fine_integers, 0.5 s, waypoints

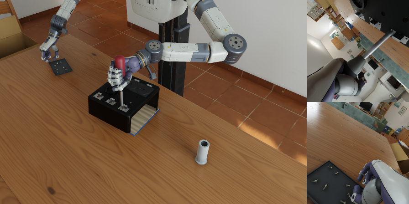R 525 -376 786, 7 17 -98, 99 -10 5, 3, tips 18 34 107, 18 61 108, 6 44 75, -10 40 66, -21 39 60. L 633 324 1036, 86 50 -4, -48 85 19, 0, tips 35 -57 106, 20 -35 74, 5 -35 74, -9 -31 72, -21 -28 70. Base. Camera 1078 919 1611, -55 -50 -66, -67 74 0
52467,-37632,78637,-22513,-20559,-2589,335,1764,3381,10655,1818,6056,10804,607,4377,7452,-1018,4036,6634,-2112,3935,5965,63268,32441,103594,-2709,16188,5524,0,3474,-5684,10650,1964,-3528,7361,539,-3519,7370,-914,-3053,7174,-2084,-2817,7018,0,0,0

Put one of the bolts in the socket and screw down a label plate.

52454,-37648,78615,-22513,-20555,-2593,273,1771,3370,10690,1878,5973,10794,575,4310,7434,-1019,4039,6648,-2105,3955,5991,63594,32437,103566,-2706,16281,5506,0,3400,-7049,9969,1979,-4215,5220,572,-4329,5040,-1080,-4159,4677,-2264,-4066,4451,0,19,-4
